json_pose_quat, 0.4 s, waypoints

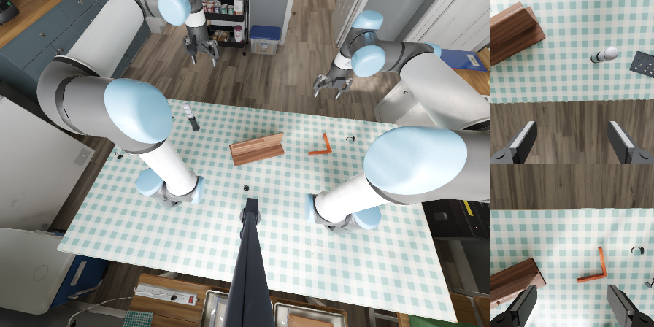R 555 -272 292, 1 1 -100, -1 -100 -1, 85. L 590 295 370, 0 0 -100, 3 100 0, 85. Camera -100 9 842, 42 6 -91, 15 -99 0
{"right": {"position": [0.555, -0.272, 0.292], "rotation": [0.004, -1.000, 0.003, -0.003], "gripper": 0.085}, "left": {"position": [0.590, 0.295, 0.370], "rotation": [0.000, 0.015, 1.000, -0.002], "gripper": 0.085}}

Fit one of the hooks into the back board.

{"right": {"position": [0.523, -0.351, 0.270], "rotation": [0.005, -0.999, 0.039, -0.003], "gripper": 0.045}, "left": {"position": [0.519, 0.256, 0.340], "rotation": [-0.003, 0.171, 0.985, -0.012]}}
